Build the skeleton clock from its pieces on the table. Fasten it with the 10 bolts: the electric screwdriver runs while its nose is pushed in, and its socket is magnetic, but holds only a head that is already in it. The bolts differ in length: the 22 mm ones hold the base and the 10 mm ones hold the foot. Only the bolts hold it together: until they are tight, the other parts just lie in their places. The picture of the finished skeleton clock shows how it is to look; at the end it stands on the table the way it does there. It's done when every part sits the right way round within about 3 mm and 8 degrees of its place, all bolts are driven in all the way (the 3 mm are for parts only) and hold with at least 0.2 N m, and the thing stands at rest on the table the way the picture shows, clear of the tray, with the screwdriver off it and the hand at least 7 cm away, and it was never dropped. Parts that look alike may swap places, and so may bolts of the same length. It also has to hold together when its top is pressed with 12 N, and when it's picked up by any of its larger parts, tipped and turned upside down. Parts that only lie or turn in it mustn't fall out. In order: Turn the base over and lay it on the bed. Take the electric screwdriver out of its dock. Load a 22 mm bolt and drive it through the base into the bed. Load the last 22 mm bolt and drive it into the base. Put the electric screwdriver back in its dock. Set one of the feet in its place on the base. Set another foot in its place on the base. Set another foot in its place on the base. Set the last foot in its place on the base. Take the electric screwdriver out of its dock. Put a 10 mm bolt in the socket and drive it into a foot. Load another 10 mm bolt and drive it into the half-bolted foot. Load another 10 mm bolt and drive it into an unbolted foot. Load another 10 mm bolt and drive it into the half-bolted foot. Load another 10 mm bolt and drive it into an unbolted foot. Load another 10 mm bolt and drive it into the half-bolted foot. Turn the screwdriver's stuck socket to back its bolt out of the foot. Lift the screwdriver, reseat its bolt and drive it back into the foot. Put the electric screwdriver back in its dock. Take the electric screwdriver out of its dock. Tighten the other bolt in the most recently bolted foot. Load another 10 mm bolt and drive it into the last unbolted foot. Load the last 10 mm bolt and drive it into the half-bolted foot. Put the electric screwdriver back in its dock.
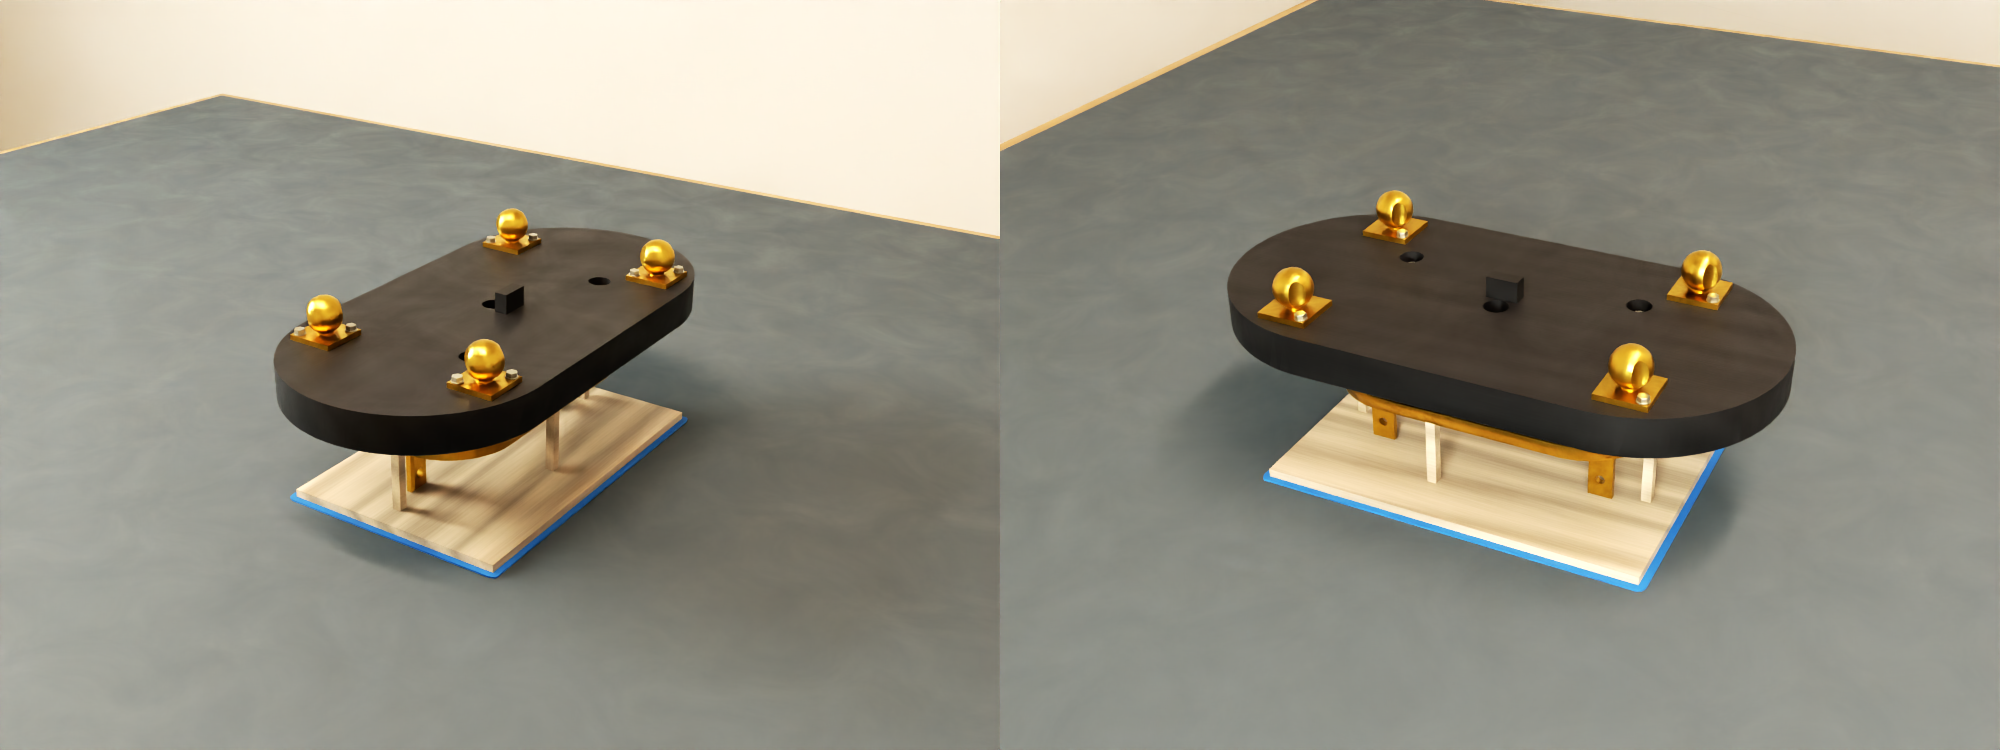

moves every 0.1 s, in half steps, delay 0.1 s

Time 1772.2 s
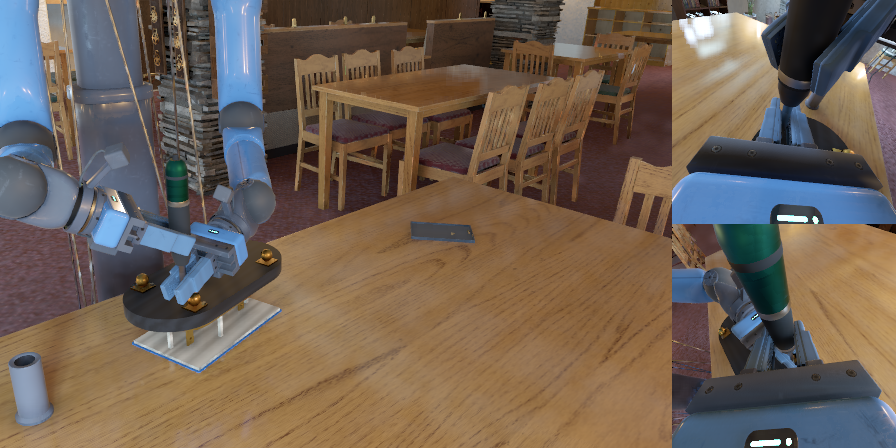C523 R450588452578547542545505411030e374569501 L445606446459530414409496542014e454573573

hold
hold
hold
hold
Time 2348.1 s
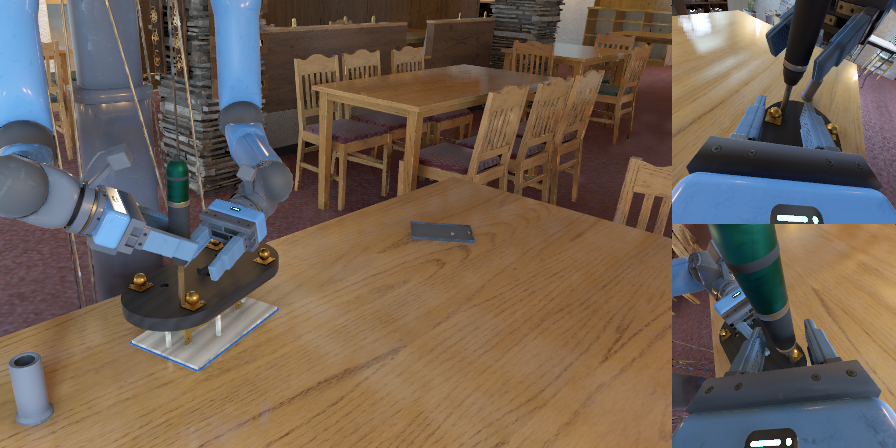C523 R450588452576548543545509411056e374569500 L451602459458531415410491542050e452574584

hold
hold
hold
hold
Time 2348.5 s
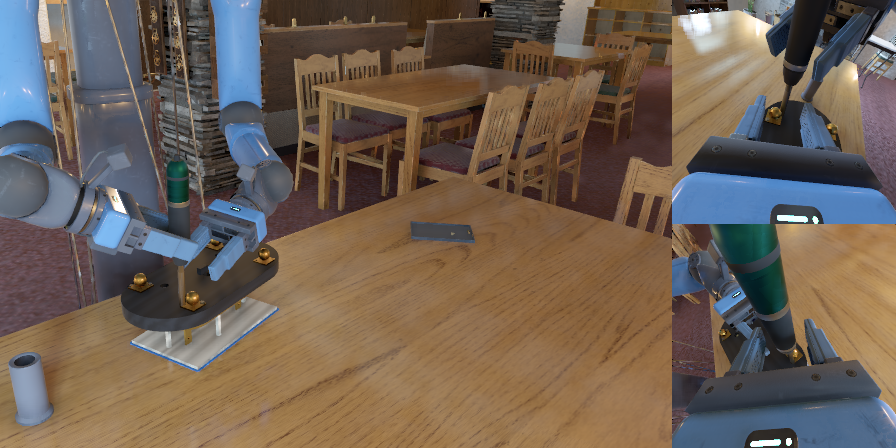C523 R450588452576548543545509411056e374569500 L451602459458531415410491542050e452574584

hold
hold
hold
hold
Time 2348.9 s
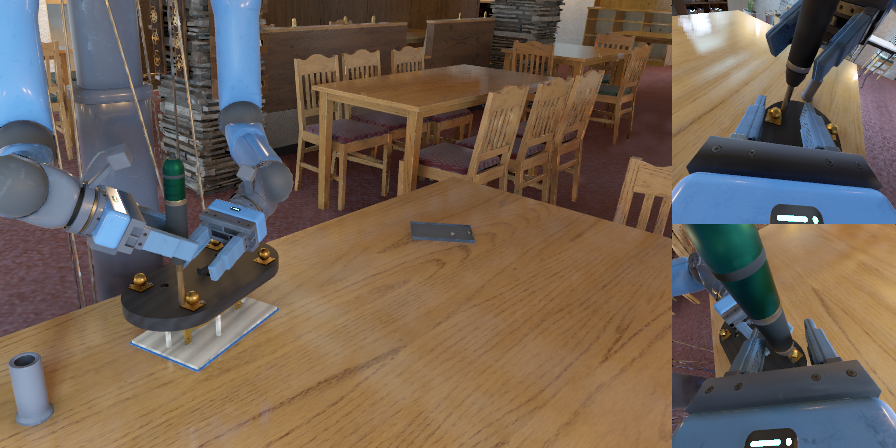C523 R450588452576548543545509411056e374569500 L451602459458531415410491542050e452574584

hold
hold
hold
hold
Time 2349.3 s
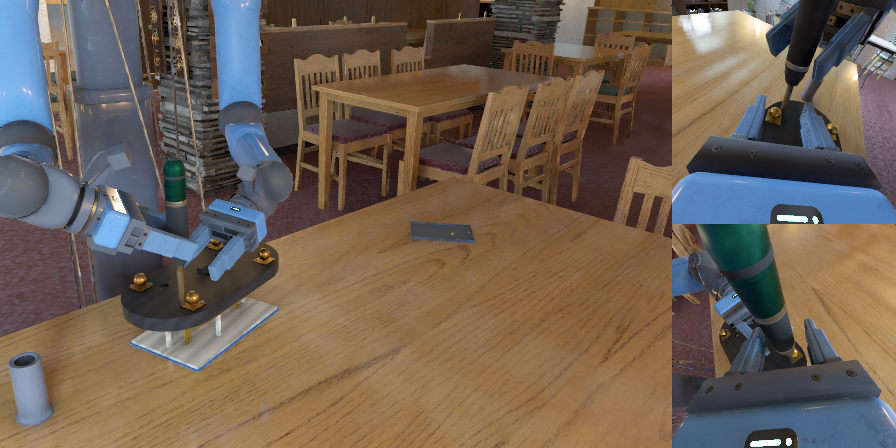C523 R450588452576548543545509411056e374569500 L451602459458531415410491542050e452574584

hold
hold
hold
hold
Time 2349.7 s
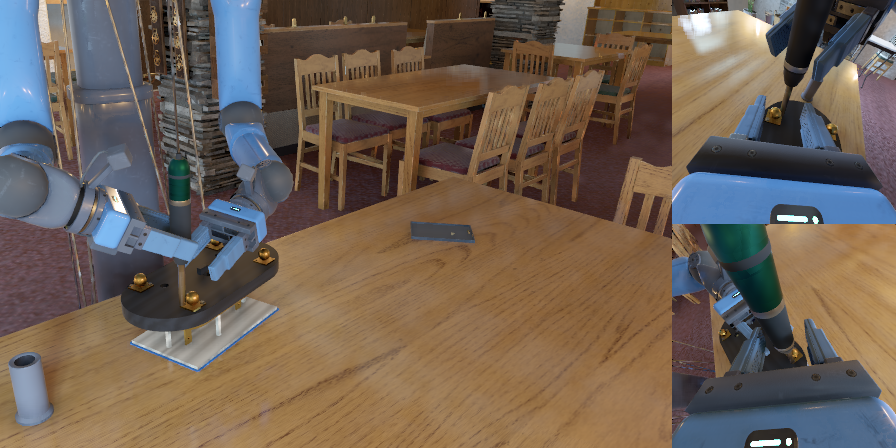C523 R450588452576548543545509411056e374569500 L451602459458531415410491542050e452574584

hold
hold
hold
hold
